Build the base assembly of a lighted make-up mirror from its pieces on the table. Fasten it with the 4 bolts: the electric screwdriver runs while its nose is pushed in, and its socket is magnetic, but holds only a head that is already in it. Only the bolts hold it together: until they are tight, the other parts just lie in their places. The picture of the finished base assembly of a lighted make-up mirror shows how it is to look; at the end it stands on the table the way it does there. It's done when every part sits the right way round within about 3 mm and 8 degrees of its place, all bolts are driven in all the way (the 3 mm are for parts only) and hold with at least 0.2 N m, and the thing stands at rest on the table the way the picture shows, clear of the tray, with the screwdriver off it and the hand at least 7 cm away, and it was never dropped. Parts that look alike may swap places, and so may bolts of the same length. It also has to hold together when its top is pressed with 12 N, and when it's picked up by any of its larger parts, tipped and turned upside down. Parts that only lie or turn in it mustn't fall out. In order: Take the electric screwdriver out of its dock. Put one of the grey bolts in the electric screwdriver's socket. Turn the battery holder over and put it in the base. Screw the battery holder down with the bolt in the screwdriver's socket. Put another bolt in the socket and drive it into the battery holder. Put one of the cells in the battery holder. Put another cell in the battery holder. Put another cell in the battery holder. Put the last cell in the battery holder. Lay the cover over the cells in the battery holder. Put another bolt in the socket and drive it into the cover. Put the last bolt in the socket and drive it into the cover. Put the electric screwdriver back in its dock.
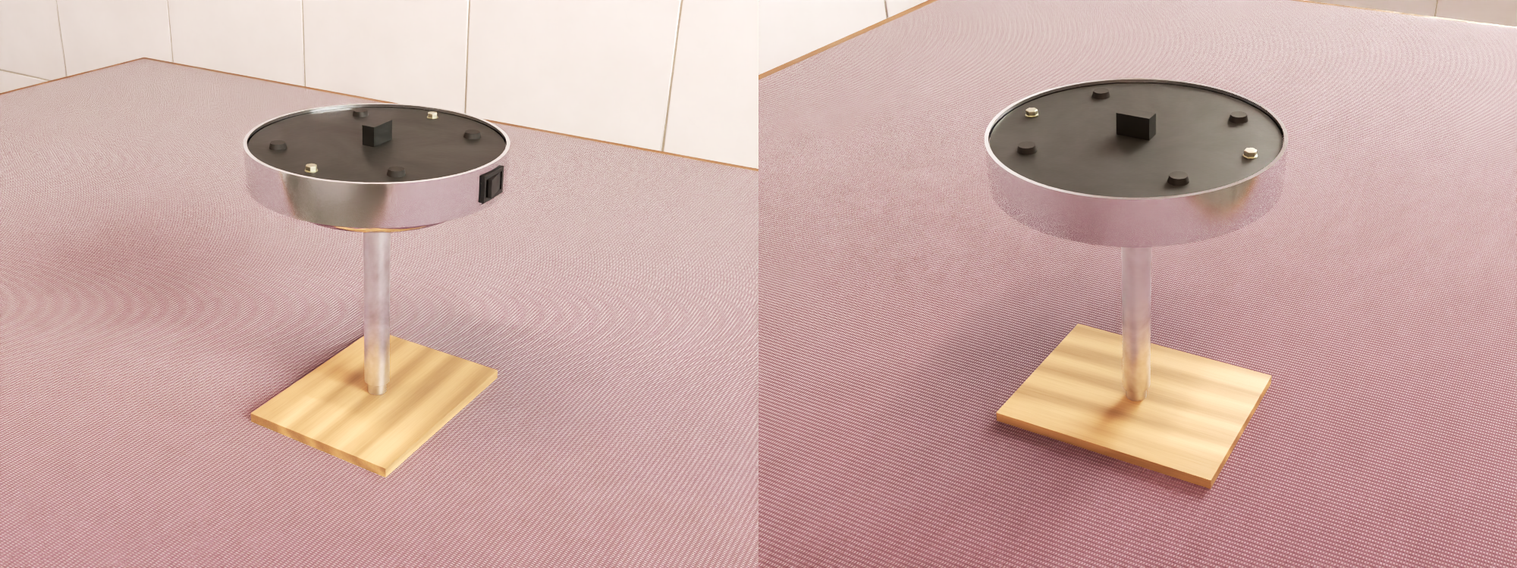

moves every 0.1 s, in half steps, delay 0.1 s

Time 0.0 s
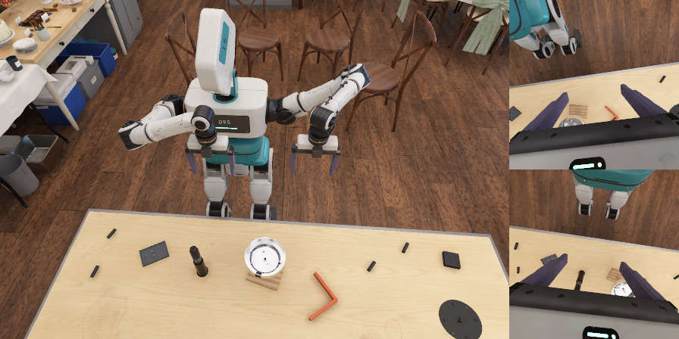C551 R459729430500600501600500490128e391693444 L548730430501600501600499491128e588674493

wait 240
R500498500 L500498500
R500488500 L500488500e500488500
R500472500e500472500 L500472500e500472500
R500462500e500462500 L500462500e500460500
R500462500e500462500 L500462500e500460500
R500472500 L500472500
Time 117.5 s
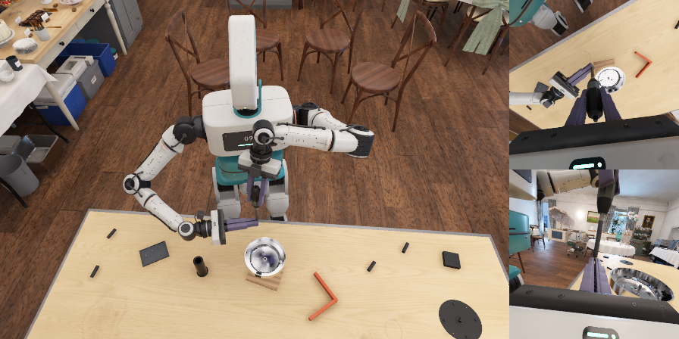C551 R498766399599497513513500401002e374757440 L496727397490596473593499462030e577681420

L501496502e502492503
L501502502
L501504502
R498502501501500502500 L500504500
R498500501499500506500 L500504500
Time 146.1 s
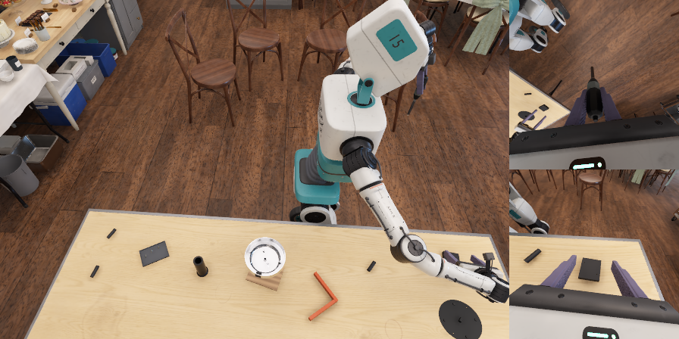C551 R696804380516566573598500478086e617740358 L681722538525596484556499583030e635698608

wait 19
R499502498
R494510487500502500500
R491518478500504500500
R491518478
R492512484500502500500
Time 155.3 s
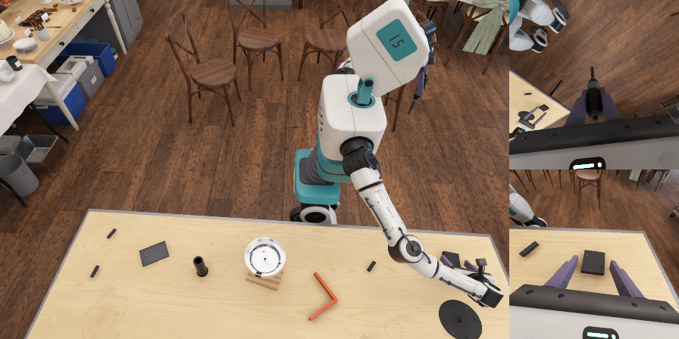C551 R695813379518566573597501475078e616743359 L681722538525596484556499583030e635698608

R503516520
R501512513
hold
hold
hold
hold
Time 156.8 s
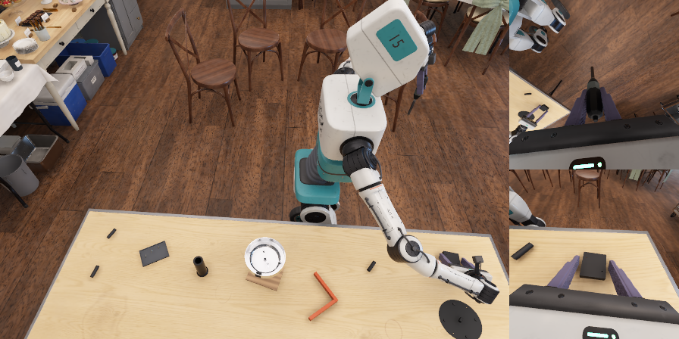C551 R695816382518566573597501475072e617745360 L681722538525596484556499583030e635698608

R500500500500500500497
R500500500502500499497
R500500500502500499497
R500500500500500500497
R500500500500500500497
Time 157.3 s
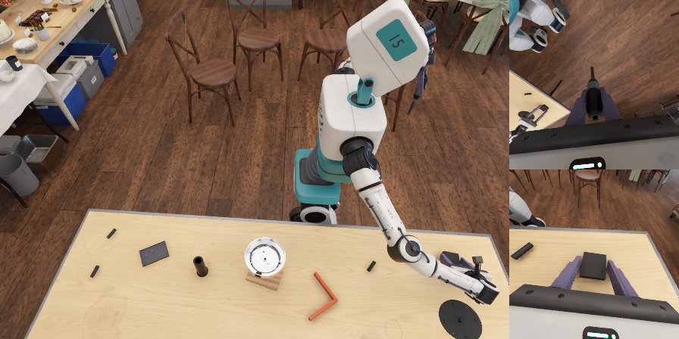C551 R695816382519566573597500475064e617745360 L681722538525596484556499583030e635698608

R499500498500500500497
R500500500500500500497
R500500500500500500497
R500500500500500500497
R500500500500500500497
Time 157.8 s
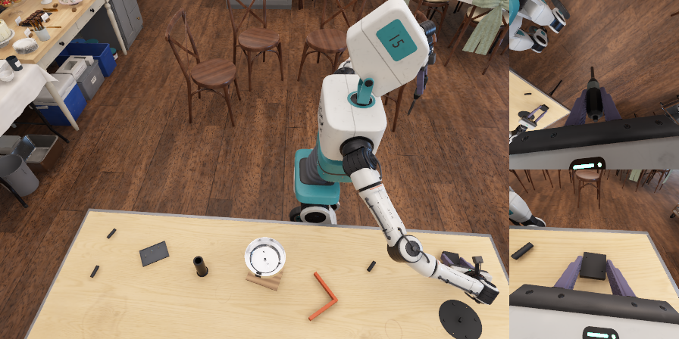C551 R695816382519566573597500475057e617745360 L681722538525596484556499583030e635698608

R500500500500500500497
R500500500500500500497
R500500500500500500497
R500500500500500500497
R500500500500500500497
R500500500500500500497
R500500500500500500497
R500500500500500500497
R500500500500500500497
R500500500500500500497
R500500500500500500497
R500500500500500500497
R500500500500500500497
hold
R500500500500500500497
R500500500500500500497
R500500500500500500497
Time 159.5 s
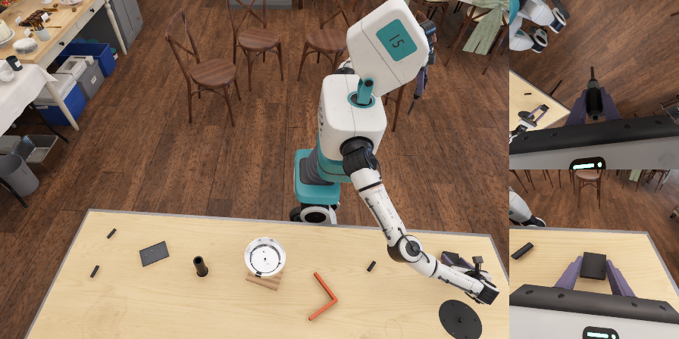C551 R695816382518566573597500475057e617745360 L681722538525596484556499583030e635698608

R500490500500500500497
R500470500
R502458499494500501497
R501462502483500506497
R500478504468500513500
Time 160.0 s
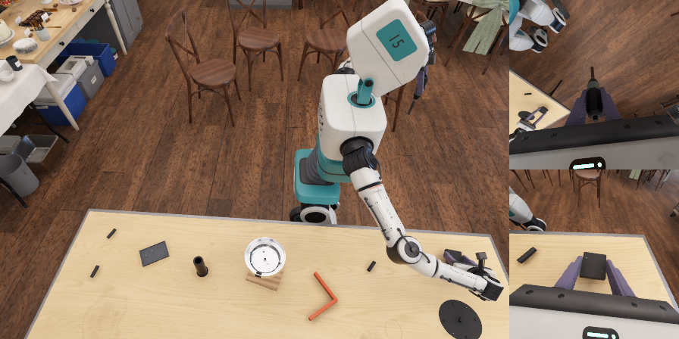C551 R696809382518569570597501475057e615743358 L681722538525596484556499583030e635698608

R499498503451500519500
R500508500440502521497
R499508498437502520497
R499506498436502519497
R502506499434504520497e564488531
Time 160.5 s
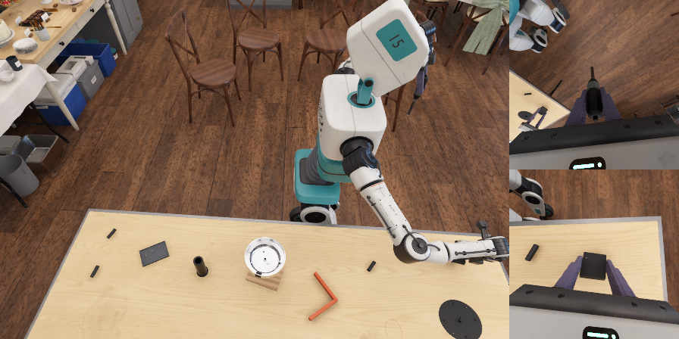C551 R696809383503596528596504473057e617735356 L681722538525596485556499583030e635698608

R503504498434504520500
R505498497434504520497
R502496496433504518500
R501494497433502518500
R499494498440502516500
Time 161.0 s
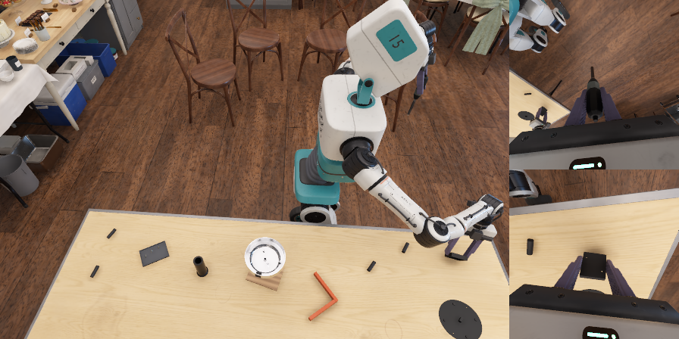C551 R696810382486593467594502467057e637734369 L681722538525596485556499583030e635698608

R500500500449502513500
R498510501463502509500
R496518500
R497520499
R500518500
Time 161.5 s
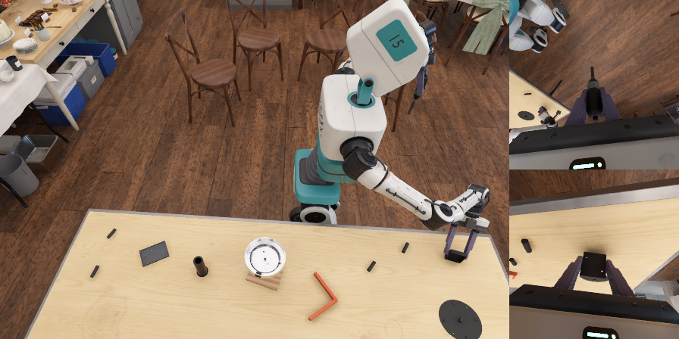C551 R696811382478575438594499465057e649739387 L681722538525596484556499583030e635698608

R499514503500498500500
hold
hold
hold
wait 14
R500504500501502502540
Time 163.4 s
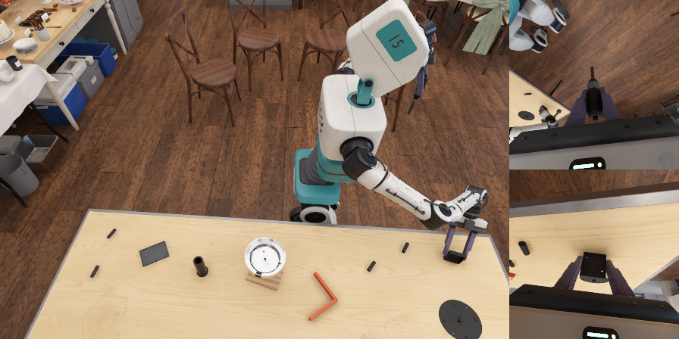C551 R696813382478575437594499466057e649740388 L681722538525596484556499583030e635698608

R500504500501502502540
R500502500502500499540
R498502501502500499539
R499500498
hold
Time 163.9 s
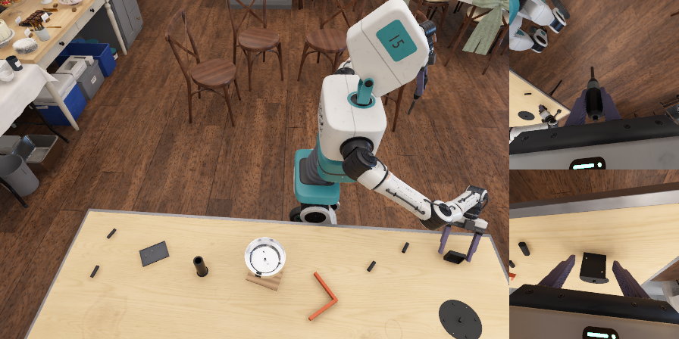C551 R696814382478575438594499465097e649740388 L681722538525596484556499583030e635698608

R500500500
hold
hold
hold
hold
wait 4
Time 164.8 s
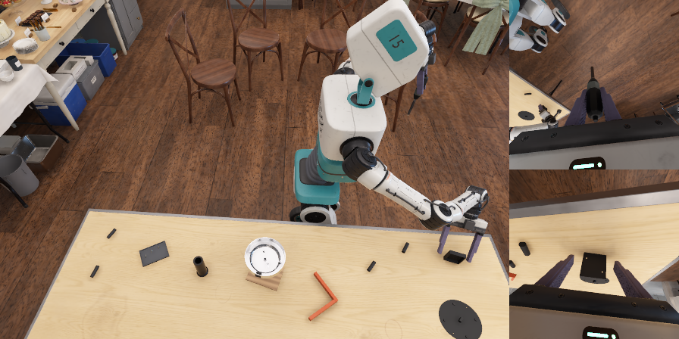C551 R696814382478575438594499465097e649740388 L681722538525596484556499583030e635698608

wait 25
R499500498503500498500e498490489
R497500495519500493500
R496498490536500487500
R495498489555500482500
R494496487568500477500
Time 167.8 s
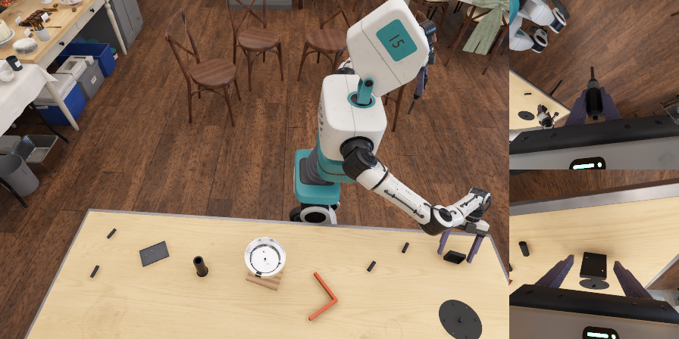C551 R696813381482584449594499465097e645737379 L681722538525596484556499583030e635698608

R496492486573500473500
R496488486576500474500
R496484486576500474500e401478435
R496480486575500472500
R498474485575500472500
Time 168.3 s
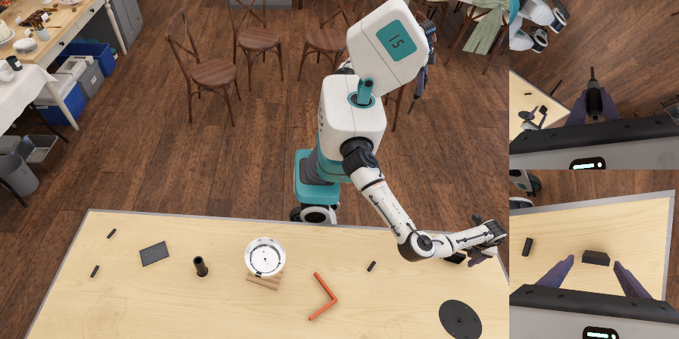C551 R694811378504599513594501466097e618732355 L681722538525596484556499583030e635698608

R498474482573502473500
R500476481565502476500
R498478485556500480500
R497482492540500485500
R497488495526500489500
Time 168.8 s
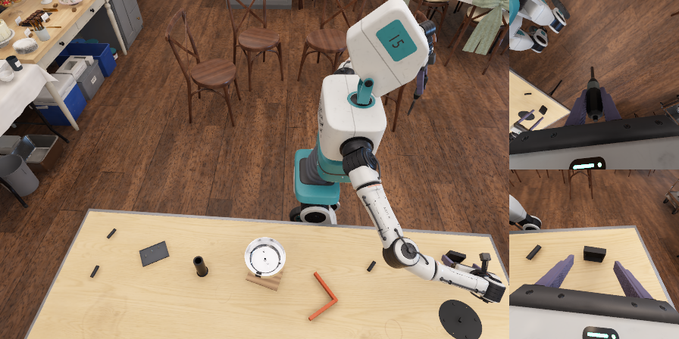C551 R693804373524569568594501465097e608736353 L681722538525596484556499583030e635698608

R496494498513500494500
hold
hold
hold
R500500500
hold
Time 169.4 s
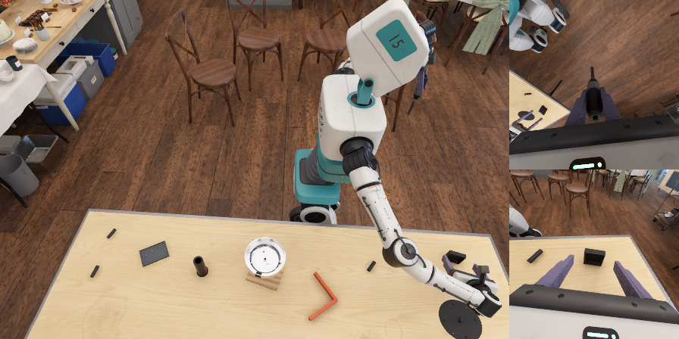C551 R693802372528559576594500465097e609739354 L681722538525596484556499583030e635698608

hold
hold
hold
hold
hold
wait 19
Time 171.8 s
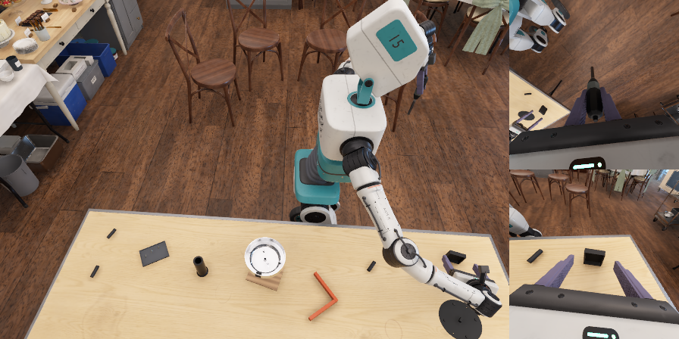C551 R693802372528559576594500465097e609739354 L681722538525596484556499583030e635698608

hold
hold
hold
hold
hold
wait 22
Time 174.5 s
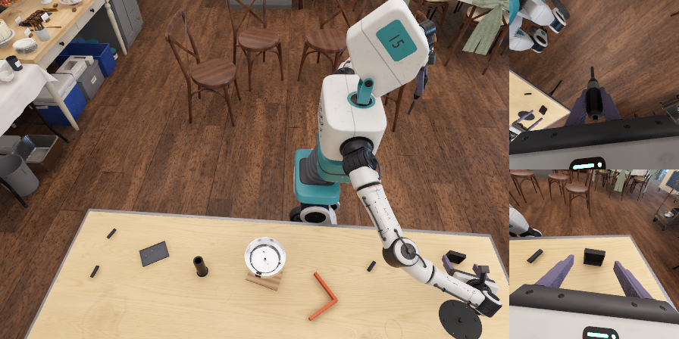C551 R693802372528559576594500465097e609739354 L681722538525596484556499583030e635698608

hold
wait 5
R500500500500500500484
R502512511
R505526523501500502480
R508530528
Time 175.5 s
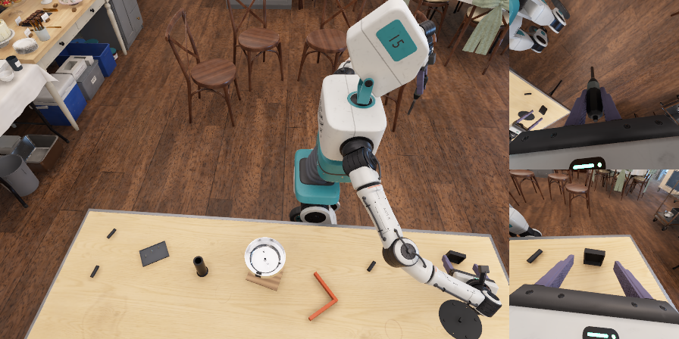C551 R693803373528559576594500465097e610739354 L681722538525596484556499583030e635698608

R510524527
R510520524
R508518521
R504512514
hold
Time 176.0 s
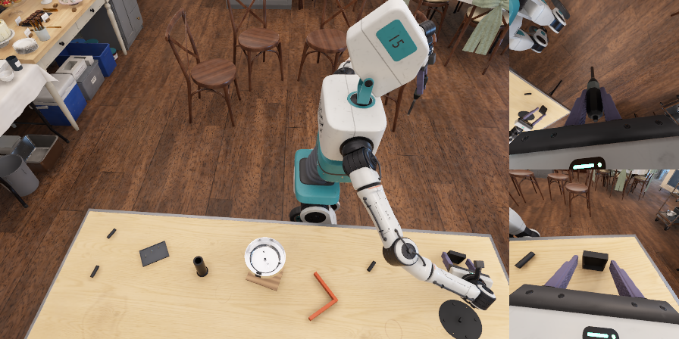C551 R695809380527559576594501465077e612743357 L681722538525596484556499583030e635698608

hold
hold
hold
hold
hold
